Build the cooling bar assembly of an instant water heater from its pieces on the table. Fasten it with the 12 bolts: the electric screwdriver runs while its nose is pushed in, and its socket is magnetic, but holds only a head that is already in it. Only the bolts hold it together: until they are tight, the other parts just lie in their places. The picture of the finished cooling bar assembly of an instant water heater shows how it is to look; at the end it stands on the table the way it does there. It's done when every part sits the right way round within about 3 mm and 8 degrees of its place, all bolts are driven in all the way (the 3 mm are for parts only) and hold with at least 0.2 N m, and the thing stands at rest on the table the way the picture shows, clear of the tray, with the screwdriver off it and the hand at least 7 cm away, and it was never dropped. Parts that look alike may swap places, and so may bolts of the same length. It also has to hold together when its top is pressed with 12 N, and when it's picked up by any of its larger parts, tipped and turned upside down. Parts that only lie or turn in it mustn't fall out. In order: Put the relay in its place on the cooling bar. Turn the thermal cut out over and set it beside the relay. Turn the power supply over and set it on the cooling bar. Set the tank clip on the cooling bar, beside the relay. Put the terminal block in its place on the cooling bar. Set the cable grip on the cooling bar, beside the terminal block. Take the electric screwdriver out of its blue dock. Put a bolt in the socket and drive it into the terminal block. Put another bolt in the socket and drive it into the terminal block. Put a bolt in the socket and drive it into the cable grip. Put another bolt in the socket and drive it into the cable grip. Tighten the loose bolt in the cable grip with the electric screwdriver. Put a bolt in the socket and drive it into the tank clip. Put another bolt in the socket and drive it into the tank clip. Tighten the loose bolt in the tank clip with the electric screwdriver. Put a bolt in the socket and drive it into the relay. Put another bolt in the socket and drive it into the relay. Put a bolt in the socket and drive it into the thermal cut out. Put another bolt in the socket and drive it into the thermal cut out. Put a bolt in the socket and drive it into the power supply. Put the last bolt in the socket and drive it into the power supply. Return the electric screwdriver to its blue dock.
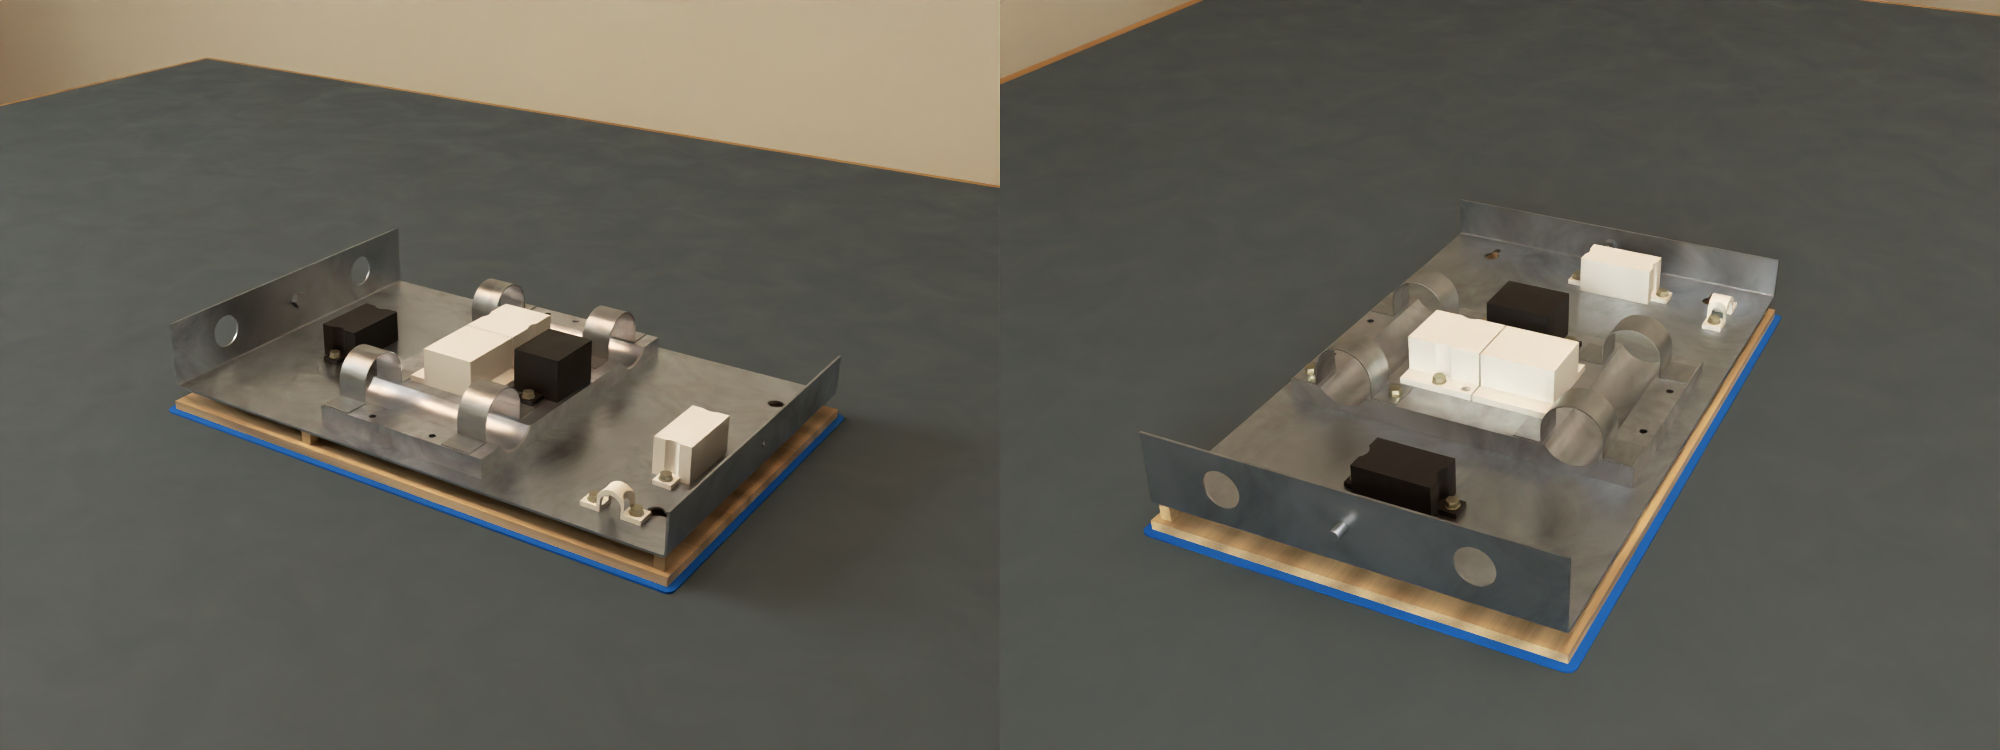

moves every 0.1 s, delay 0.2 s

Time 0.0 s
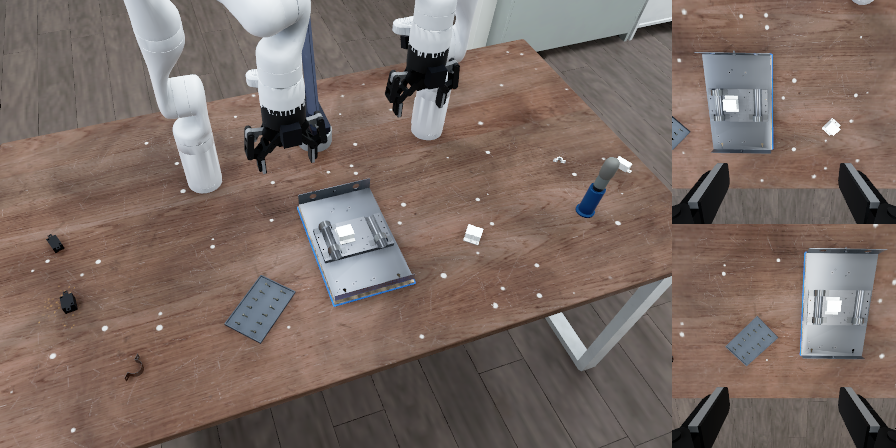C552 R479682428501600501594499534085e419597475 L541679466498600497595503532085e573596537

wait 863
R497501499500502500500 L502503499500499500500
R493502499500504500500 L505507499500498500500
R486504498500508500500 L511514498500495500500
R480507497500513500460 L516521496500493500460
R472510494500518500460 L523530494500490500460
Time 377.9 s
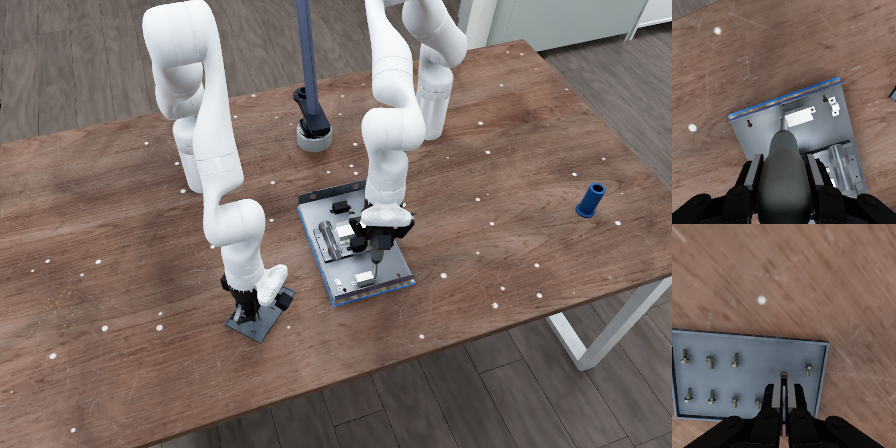C552 R460764390501600498462499408002e440619436 L527731417503600502400503502034e528624492

R501497507506493494500 L500496500
R502495511508489490500 L500491500e498498504
R503494514510486487500 L499484500
R504495517511485485500 L499477500
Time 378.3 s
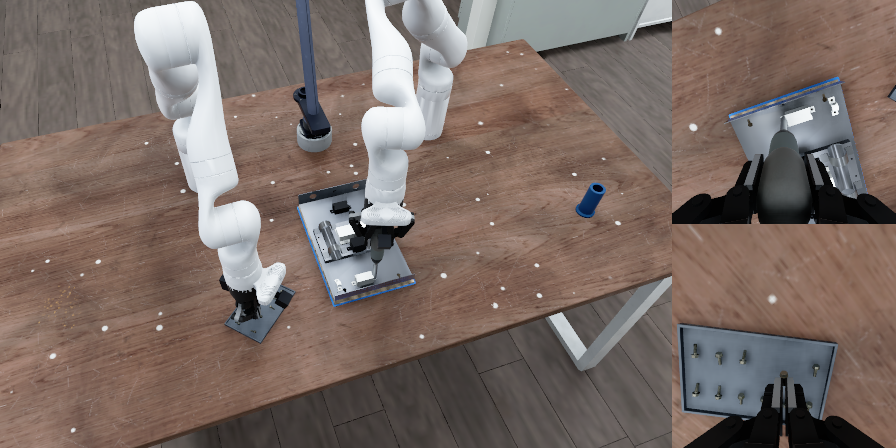C552 R461763392505600503467504406002e436620434 L527730417503600502400503502034e528624492

R504494519512484483500e450514478 L497477501
R504494520512483481500e438522475 L492480503
R504493521512482479500e430531472 L484478504
R505493523511482476500e426541473 L475479506
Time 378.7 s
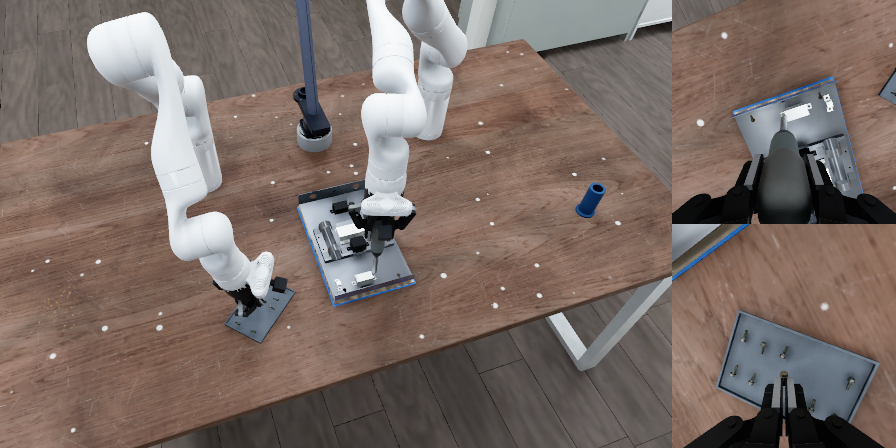C552 R463760400522596520490522403002e419622428 L527723417503600502400503502034e529622494

R504492523511483474500 L467481508
R504493524510483472500 L456484511
R505493524509484471500 L449487513
R506494526508485469500 L445489515
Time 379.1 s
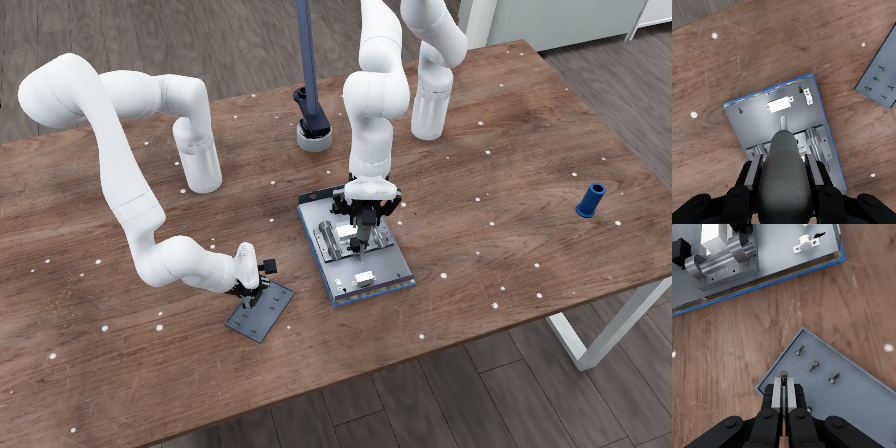C552 R465756410543580541525534409002e391637418 L517714419503600502400503502034e526621498

R506494526507486469500 L445490515
R506495525506488469500 L446492515
R505495523506490470500 L448494514e476515503
R504496521505493473500 L454496512
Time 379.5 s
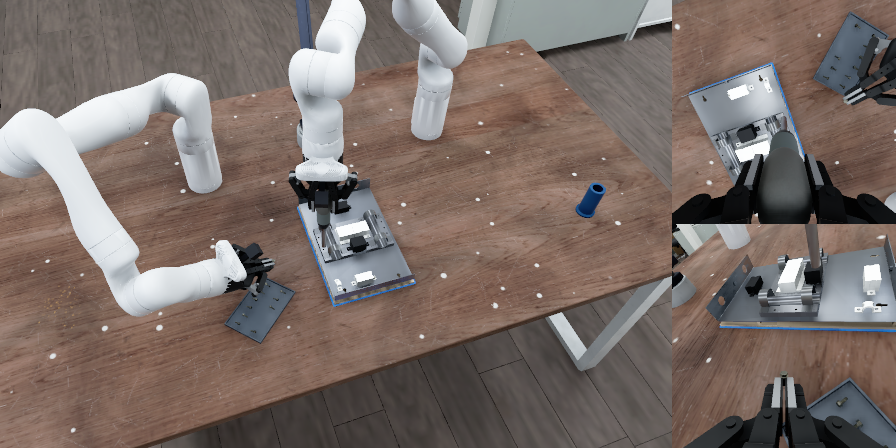C552 R467752421560553560557524421002e372659411 L495709425503600502400503502034e518623502

R503496516504495478500 L462498510
R502497511502496485500 L474499507
R501499507501498490500 L483499504
R500500504501499495500 L492499502
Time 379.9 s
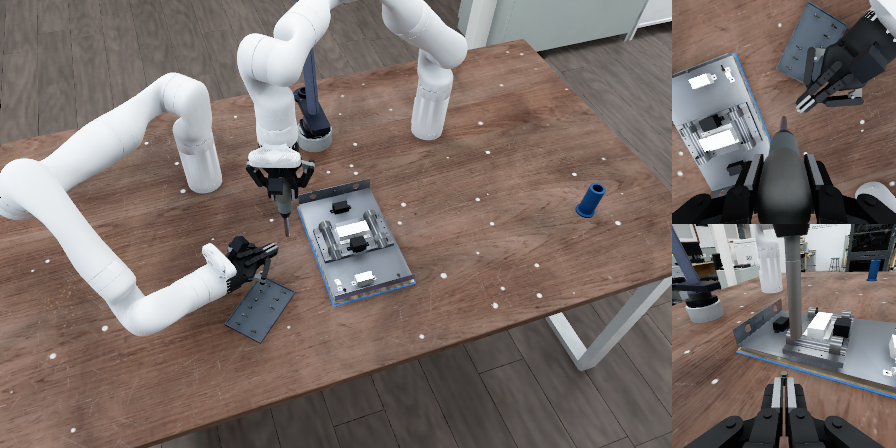C552 R468749430568524570571504430002e361684409 L475708431504600502400504502034e509630503

hold
hold
hold
hold
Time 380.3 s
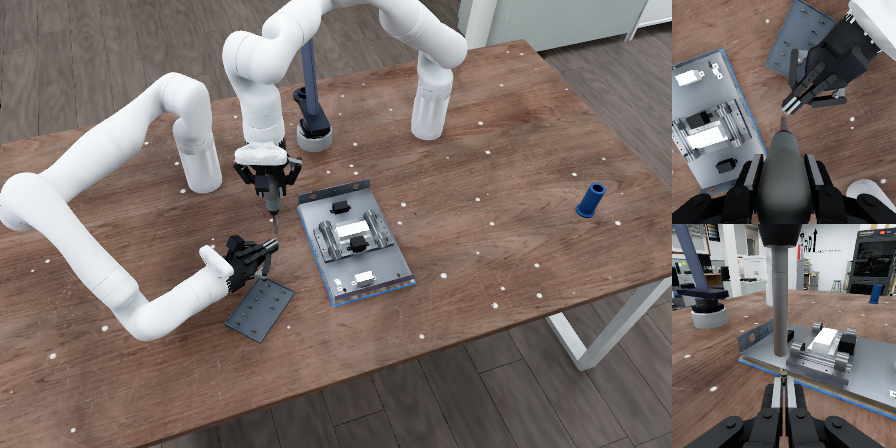C552 R468749432568517571572498431002e360690409 L471708432503600502400503502034e508631502

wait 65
L500501498
L499503496
L499506495
L499506497
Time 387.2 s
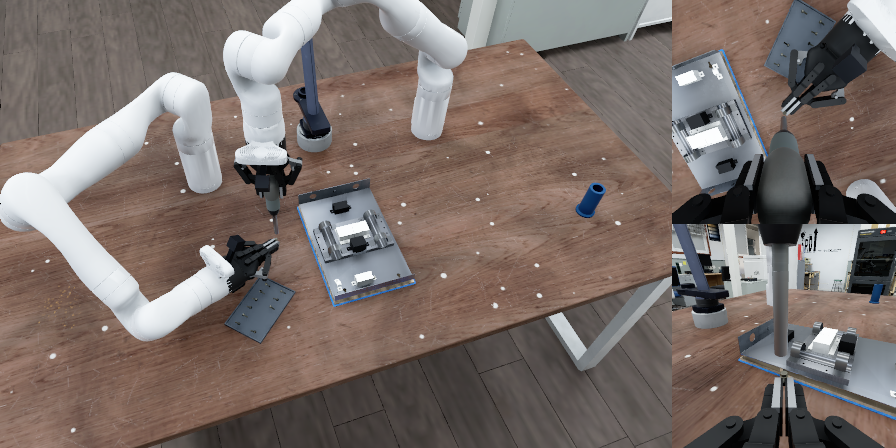C552 R468749432568517571573498431002e360690409 L471708432503600502400503502034e508631502

L500505499
L501504500
L501503500
hold
